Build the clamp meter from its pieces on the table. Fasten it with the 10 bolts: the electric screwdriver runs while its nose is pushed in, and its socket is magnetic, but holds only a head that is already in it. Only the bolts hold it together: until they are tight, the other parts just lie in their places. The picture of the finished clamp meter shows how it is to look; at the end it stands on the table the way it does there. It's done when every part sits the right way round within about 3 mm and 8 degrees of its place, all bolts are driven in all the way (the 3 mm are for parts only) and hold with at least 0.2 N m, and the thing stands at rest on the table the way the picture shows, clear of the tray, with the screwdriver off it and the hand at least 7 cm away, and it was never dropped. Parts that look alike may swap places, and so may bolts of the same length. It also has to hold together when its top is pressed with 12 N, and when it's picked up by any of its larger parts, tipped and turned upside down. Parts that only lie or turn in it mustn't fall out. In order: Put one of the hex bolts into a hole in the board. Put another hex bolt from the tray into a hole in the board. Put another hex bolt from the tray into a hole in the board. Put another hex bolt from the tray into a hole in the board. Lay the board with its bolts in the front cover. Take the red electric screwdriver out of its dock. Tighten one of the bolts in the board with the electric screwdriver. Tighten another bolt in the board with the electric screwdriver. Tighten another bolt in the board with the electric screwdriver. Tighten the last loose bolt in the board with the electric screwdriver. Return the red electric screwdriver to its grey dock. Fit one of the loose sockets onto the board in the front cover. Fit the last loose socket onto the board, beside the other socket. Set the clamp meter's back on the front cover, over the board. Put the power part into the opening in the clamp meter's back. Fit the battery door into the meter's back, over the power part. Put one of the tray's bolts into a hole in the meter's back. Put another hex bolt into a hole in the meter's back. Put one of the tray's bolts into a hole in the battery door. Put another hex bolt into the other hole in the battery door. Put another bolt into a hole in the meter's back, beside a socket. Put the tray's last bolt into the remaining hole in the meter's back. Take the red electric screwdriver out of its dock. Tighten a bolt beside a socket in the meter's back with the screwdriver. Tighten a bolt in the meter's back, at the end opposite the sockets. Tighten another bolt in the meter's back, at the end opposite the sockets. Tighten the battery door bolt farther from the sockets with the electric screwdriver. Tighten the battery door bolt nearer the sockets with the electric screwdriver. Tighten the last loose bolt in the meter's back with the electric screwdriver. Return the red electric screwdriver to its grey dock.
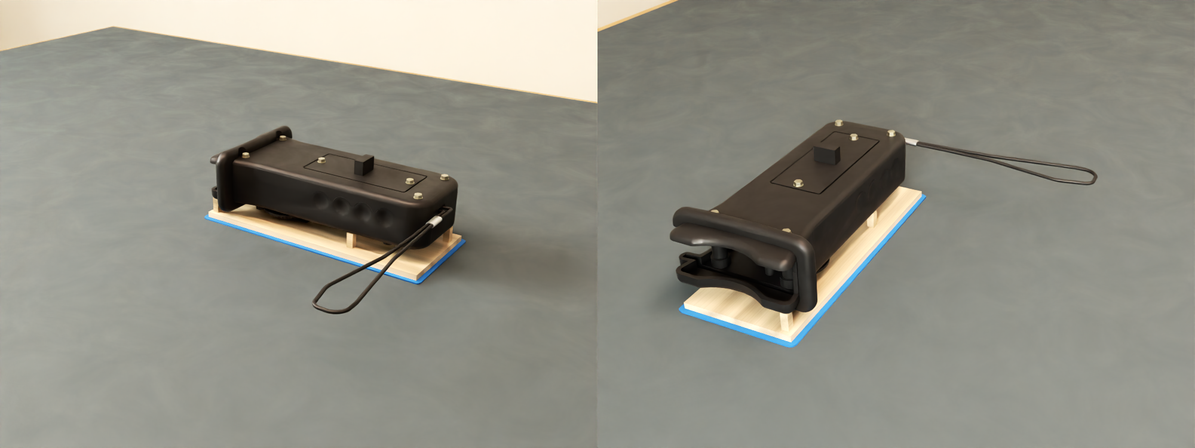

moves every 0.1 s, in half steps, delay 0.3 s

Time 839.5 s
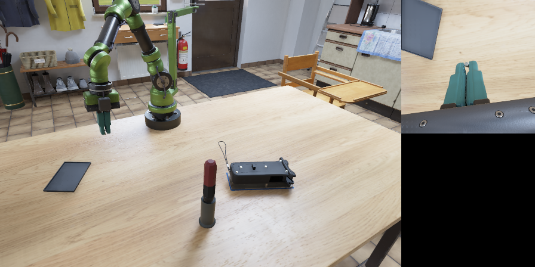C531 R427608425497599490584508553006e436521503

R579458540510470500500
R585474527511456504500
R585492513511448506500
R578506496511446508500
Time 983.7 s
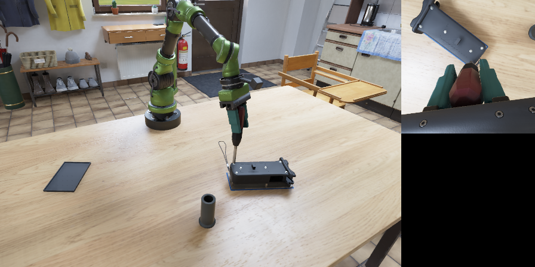C531 R533597417524595481438500422034e481524493

R500518462500506500500
R498516464500504498500
R498512472500504498500
R500506486
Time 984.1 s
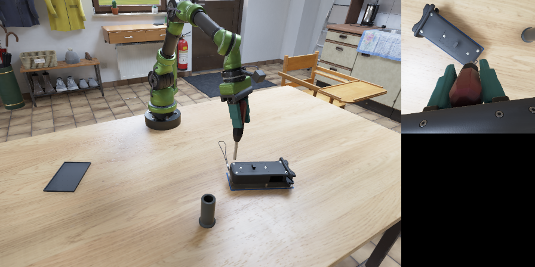C531 R533594413523596481436500423034e483525490

hold
hold
hold
hold
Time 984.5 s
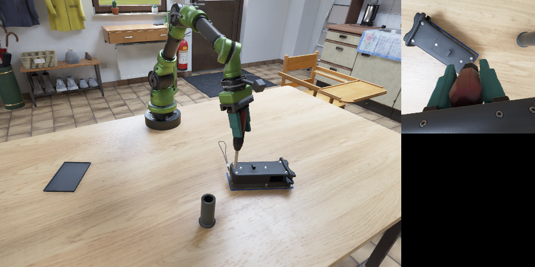C531 R533596407523595481434501425034e485528486

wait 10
R500498498
R505502495
R509506493
R507506495
R504504497
R500504500
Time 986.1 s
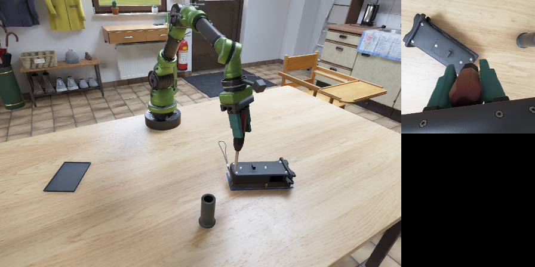C531 R533597406523595481434501425034e485528485

R500504500
hold
hold
hold
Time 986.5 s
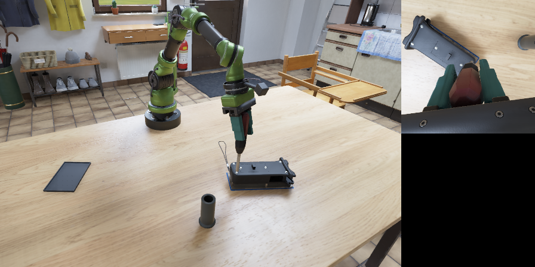C531 R534598405523595481434501425034e486529484

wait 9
R498498500
R498496500
hold
hold
hold
hold
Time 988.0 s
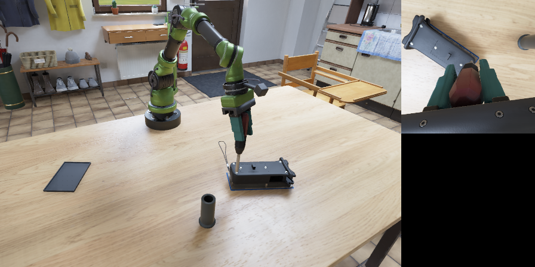C531 R534598405523595481434501425034e486529484

R500498500
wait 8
R500502500
R500504498
R500504498
R500504500
R500504500
R498506500
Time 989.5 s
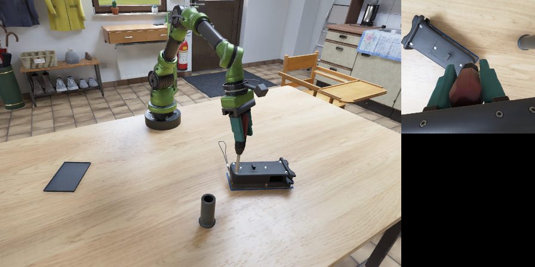C531 R534599405523595481434500425034e486529484

R498508500
R498510500
R500512500
R500512500
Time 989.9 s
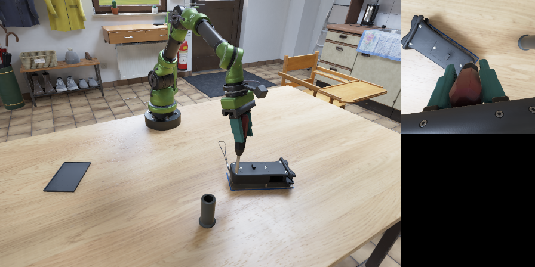C531 R534600405523595481434501425034e486529484

R500510500
R498510500
hold
hold
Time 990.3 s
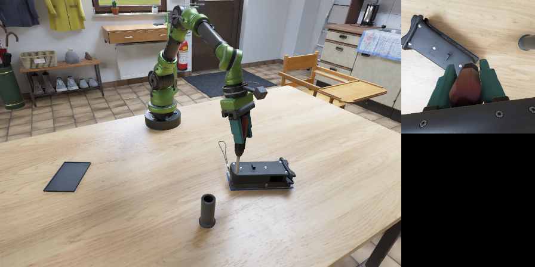C531 R534600405523595481435501424034e486529484

hold
hold
hold
hold
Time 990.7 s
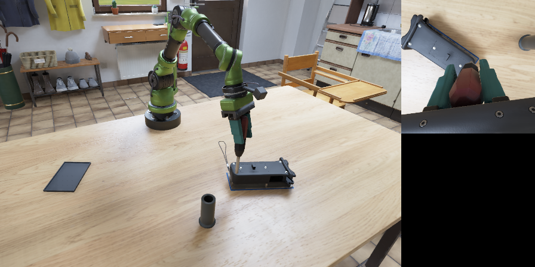C531 R534601405523595481434501425034e486529484

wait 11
R498504500
R498496500
R498496500500496502500
R498498502500492502500
R498478500500492502500
R498444500
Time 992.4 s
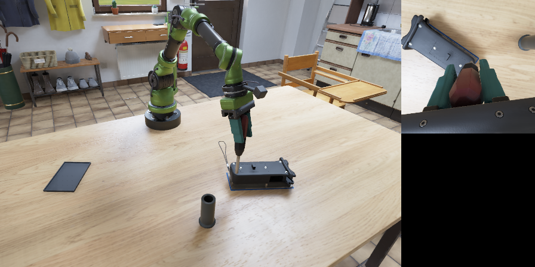C531 R534600405524595481435501424034e486529484

R506442501
R523474503
R539498502
R551504504500502500500
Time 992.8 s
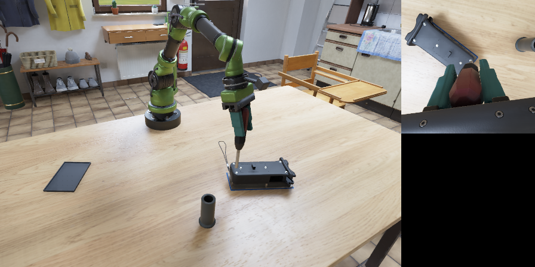C531 R534593405524595482438500421034e485529484

R566506506
R578510510500504498500e534526487
R585510511
R585508511498504500500
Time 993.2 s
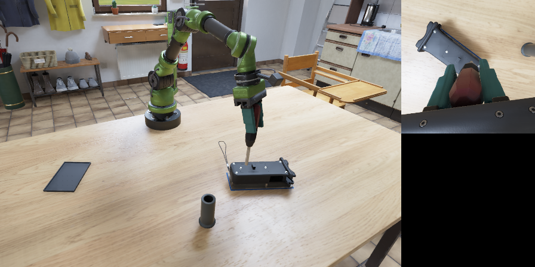C531 R545592406523596482437500422034e492532483

R577508510
R566506508500502498500
R551504504
R539504502500502500500
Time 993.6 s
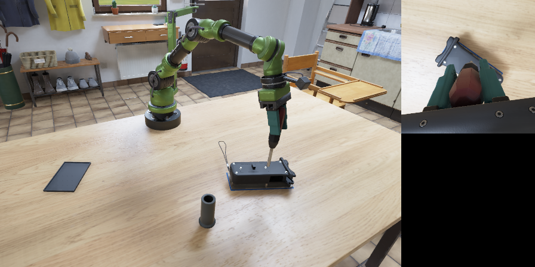C531 R562595409522596481435500424034e499538480

R524502500
hold
R500498500
hold
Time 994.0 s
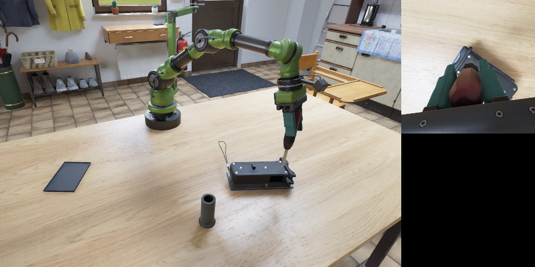C531 R572596409522596481434500425034e506547478

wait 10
R505500495
R513504490
R513506490
R505506495
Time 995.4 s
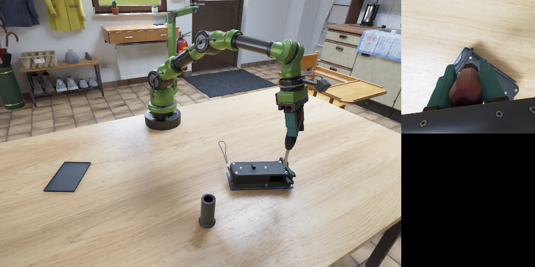C531 R573596409522595481434500425034e507549477

R500506498
R500504500
R500502502
R500500502
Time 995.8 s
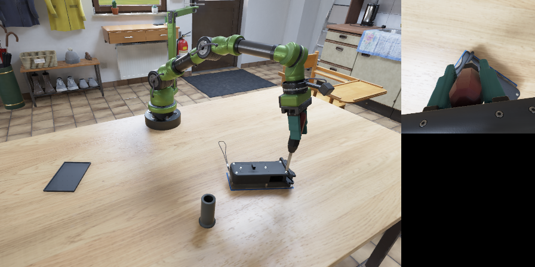C531 R575598408522596481434500425034e509552475

hold
hold
hold
hold
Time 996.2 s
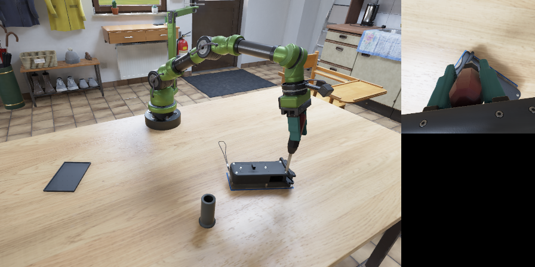C531 R575598408523595480434500425034e509552475

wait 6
R500500500
hold
R502502500
R502504500
R500506500
R500506500
R500510500
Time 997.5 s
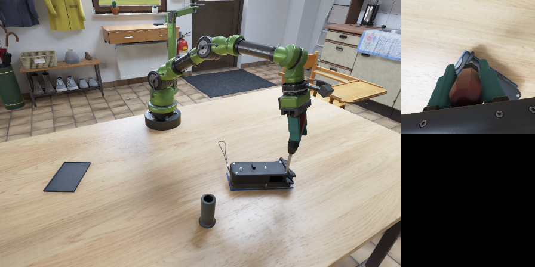C531 R575599408522595480434500425034e509552475

R500512500
R500512500
R500512500
R502512500
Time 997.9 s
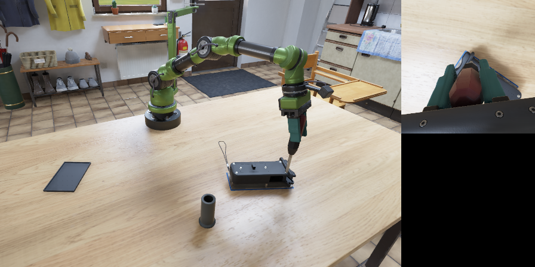C531 R575600408523595480434500425034e509552475

R502512498
hold
hold
hold
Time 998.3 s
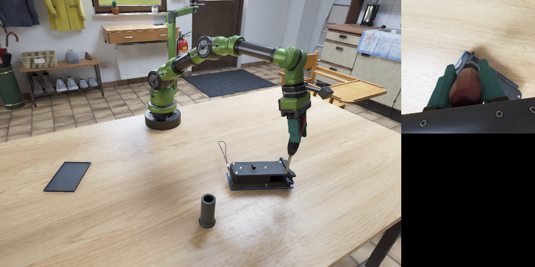C531 R575600407522595480435500424034e509552475

hold
hold
hold
hold
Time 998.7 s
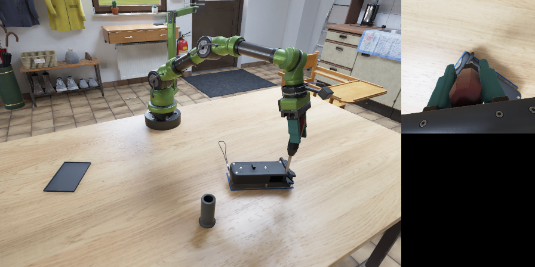C531 R575600407523595480435500424034e509552475

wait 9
R500506500
R500498500
R500494500500498500500
R500496500500492500500
R500480500500490500500
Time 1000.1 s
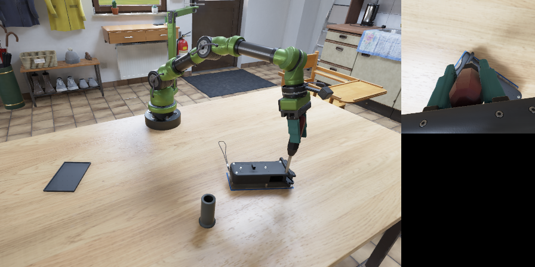C531 R575600407522595480434500425034e509552475

R500448498
R499442506
R495474521500502500500
R494504539500504500500
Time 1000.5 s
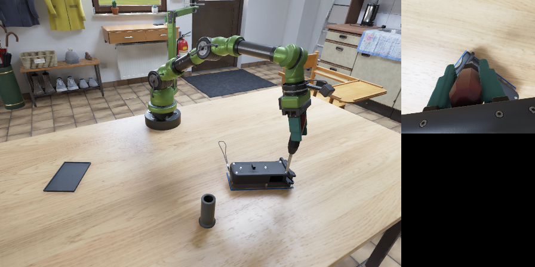C531 R575597407523595481438500421034e509552474

R493518556500504500500
R489520558500506500500
R489514548
R491508532502502500500
